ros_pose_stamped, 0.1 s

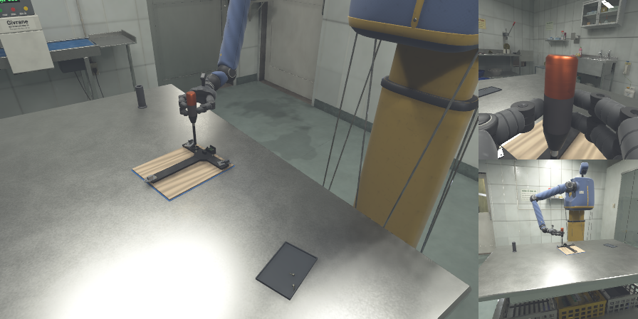R 581 -479 186, 72 69 -4, 69 -72 0, 28, tips 0 -26 176, 15 24 177, -15 24 178. Base. Camera 1064 524 669, -48 -69 -54, -82 57 0
pose: {position: {x: 0.5805, y: -0.4793, z: 0.1857}, orientation: {x: -0.668, y: -0.270, z: -0.644, w: 0.257}}
gripper: {position: 0.0279}
thumb: {thumb_x: 0.0000, thumb_y: -0.0264, thumb_z: 0.1759}
index: {index_x: 0.0152, index_y: 0.0241, index_z: 0.1772}
middle: {middle_x: -0.0152, middle_y: 0.0239, middle_z: 0.1777}
base: {forward: 0.0000, left: 0.0000, turn_left: 0.000}

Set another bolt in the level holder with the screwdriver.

pose: {position: {x: 0.5808, y: -0.4805, z: 0.1855}, orientation: {x: -0.668, y: -0.270, z: -0.644, w: 0.257}}
gripper: {position: 0.0134}
thumb: {thumb_x: 0.0000, thumb_y: -0.0065, thumb_z: 0.1688}
index: {index_x: 0.0152, index_y: 0.0099, index_z: 0.1728}
middle: {middle_x: -0.0152, middle_y: 0.0076, middle_z: 0.1720}
